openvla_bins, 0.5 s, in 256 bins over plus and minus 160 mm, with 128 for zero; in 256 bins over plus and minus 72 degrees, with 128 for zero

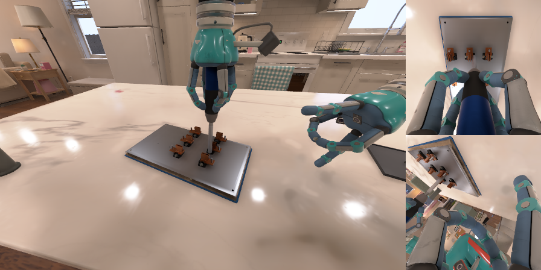R 214 13 259, -81 53 24, 12 55 -83, 0, tips 0 -5 111, 76 0 122, 0 6 111, -81 0 120. L 20 -67 291, 0 83 55, 33 52 -79, 23, tips 0 20 121, 17 0 121, 0 -17 121, -20 0 121. Base. Camera 261, 0 -83 -56

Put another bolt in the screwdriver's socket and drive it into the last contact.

122 127 127 128 128 128 0 128 128 129 128 128 128 128 128 128 128 128 128 128 128 128 128 128 128 18 128 128 128 128 128 128 128 128 128 128 128 128 128 128 128
